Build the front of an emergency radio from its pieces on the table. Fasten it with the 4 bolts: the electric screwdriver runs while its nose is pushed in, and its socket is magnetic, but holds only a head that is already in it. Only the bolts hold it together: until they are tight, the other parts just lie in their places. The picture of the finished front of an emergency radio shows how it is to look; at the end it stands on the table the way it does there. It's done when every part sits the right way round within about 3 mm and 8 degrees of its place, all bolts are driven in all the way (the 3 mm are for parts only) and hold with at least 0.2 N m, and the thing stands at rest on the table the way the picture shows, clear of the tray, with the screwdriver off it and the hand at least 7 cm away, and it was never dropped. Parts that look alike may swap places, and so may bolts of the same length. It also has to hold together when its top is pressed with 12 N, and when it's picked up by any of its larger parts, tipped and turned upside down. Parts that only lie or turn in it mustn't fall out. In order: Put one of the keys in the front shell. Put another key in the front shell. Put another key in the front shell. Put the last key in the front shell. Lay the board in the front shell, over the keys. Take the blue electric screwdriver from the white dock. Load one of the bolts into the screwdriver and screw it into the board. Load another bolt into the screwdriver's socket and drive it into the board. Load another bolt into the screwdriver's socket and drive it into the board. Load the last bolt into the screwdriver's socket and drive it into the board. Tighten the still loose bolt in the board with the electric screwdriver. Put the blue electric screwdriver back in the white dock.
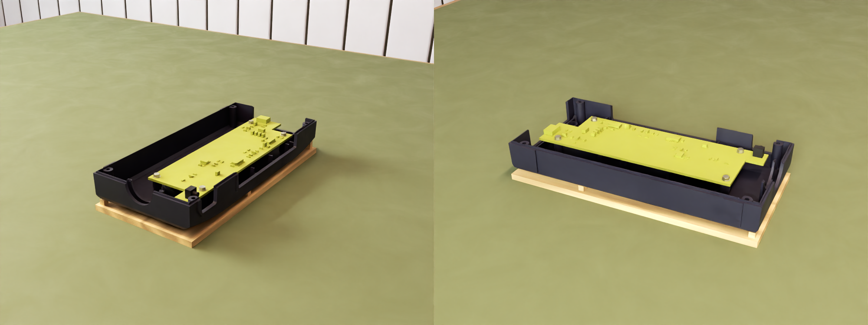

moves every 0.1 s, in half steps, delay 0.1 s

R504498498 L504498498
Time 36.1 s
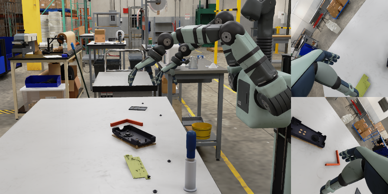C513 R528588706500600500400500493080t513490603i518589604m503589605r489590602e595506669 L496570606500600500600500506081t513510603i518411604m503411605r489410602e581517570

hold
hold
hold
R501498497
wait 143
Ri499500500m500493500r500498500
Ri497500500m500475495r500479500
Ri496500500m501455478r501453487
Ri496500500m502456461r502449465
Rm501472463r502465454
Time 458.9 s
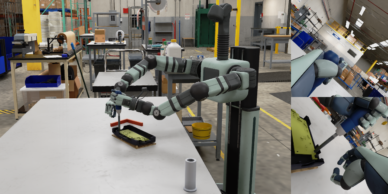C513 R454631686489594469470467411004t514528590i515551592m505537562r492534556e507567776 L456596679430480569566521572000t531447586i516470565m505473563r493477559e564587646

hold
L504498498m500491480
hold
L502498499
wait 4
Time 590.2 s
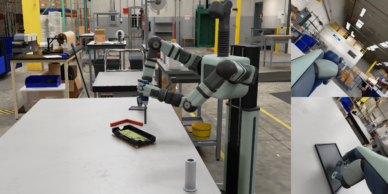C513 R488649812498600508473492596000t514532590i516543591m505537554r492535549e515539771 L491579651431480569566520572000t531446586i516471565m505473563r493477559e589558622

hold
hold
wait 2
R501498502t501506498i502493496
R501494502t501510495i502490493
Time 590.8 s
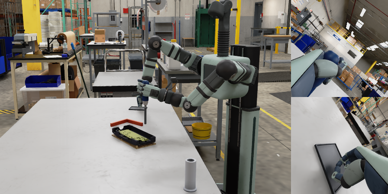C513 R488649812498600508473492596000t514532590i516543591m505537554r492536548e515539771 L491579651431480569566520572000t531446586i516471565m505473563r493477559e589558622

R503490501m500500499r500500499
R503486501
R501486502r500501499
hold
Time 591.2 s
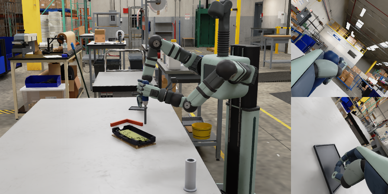C513 R488647812498600508473492596000t514532590i516543592m505537554r492536548e516537771 L491579651431480569566520572000t531446586i516471565m505473563r493477559e589558622

R503498501
Lm500490482
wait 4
Ri502489492
hold
hold
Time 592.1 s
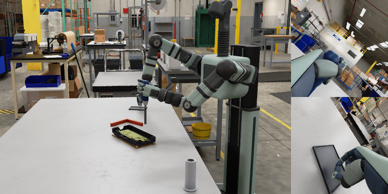C513 R488646812498600508473492596000t514532590i516543592m505537553r492536547e516536771 L491579651431480569566520572000t531446586i516471565m505473563r493477559e589558622

hold
hold
Lr498486482
hold
hold
Li501493477
hold
hold
hold
Lr499487481
hold
hold
hold
hold
hold
hold
hold
hold
hold
Rt501510495
hold
hold
Li500493477
Lr499486481
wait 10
Rt501509496
hold
hold
hold
hold
hold
hold
hold
Ri502489491
Li501493477
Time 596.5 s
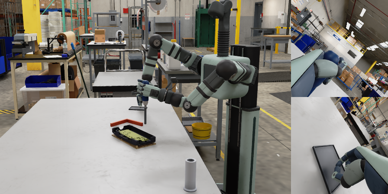C513 R488646812498600508473492596000t514532590i516543592m505537553r492536547e516536771 L491579651431480569566520572000t531446586i516471565m505473563r493477560e589558622

L501496502
R503498501i502489491 L498494505t498491494
R503496501 L497492508500500500500
R503494501 L497490508
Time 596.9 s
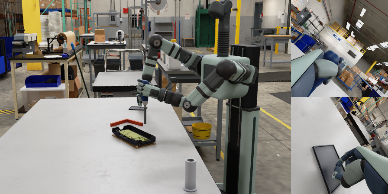C513 R488646812498600508473492596000t514533590i516543592m505537553r492536547e516536771 L490578652431480569566520572000t531446586i517471565m505473563r493477560e588558622

R503492501 L494488510501500502500
R503488501 L487484515503498501500
R501486497500498500500 L483482520503498501500
R500482491500492500500 L482480522503498501500
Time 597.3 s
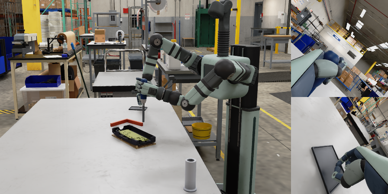C513 R489644812497600508473492596000t514533590i516543592m505537553r492536547e517535771 L488576654430478568566520573000t531446586i517471565m505473563r493477559e587557623

R500480482500484500500 L481480525503500501500
R498478474500478500500 L479476526503498501500
R497478466500472500500 L475476530504498503500
R495478462500468500500 L473476531505498502500
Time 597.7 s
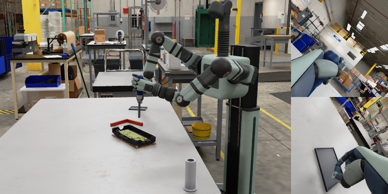C513 R488641809497600508463492592000t514533590i516543592m505537553r492536547e520531770 L483572659430476567565518574000t531446586i517471565m505473563r493477559e583556626

R493478463500466500500 L473478531504498500500
R493480463500466500500 L473476531503498501500
R494480461500468500500 L473478531504498503500i500493477r499487481
R496482460498468501500 L474480533505498502500
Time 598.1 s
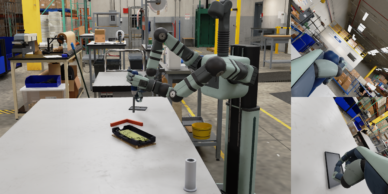C513 R486636801495600507441492580000t514533590i516543592m505537553r492536547e524526767 L477568665430472565563517575000t531446586i517471565m505473563r493477559e578555631

R497482462498466501500 L473480531505498502500
R497482462500466500500 L473478531504498503500
R497484462500468500500 L473480531504498503500
R495482462500468500500 L471482532504498500500
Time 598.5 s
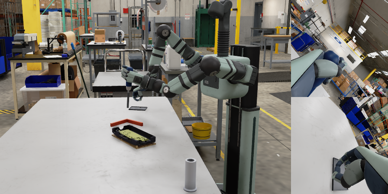C513 R485633792494600505423492564000t514533590i516543592m505537553r492536547e528522767 L470563672430468563562515577000t531446586i516471565m505473563r493477559e573556636

R495482462500468500500 L473482531504498500500
R497484462498466501500 L475480530504498503500
R497486462498466501500 L473484531504498503500
R495486462500466500500 L471486532504498503500
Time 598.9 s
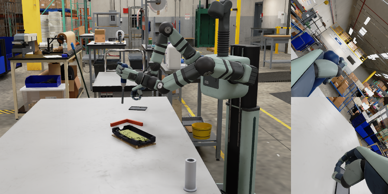C513 R483629784493600504410492543000t514533590i516543592m505537553r492536547e532518769 L463560678429465561561514578000t531446586i516471565m505473563r493477559e568557642

R495486462500468500500 L472488529505498502500
R496486460498468501500 L474488528505498502500
R496486460498466501500 L476490529504498503500
R497486462500466500500 L478492528503496501500t497490495
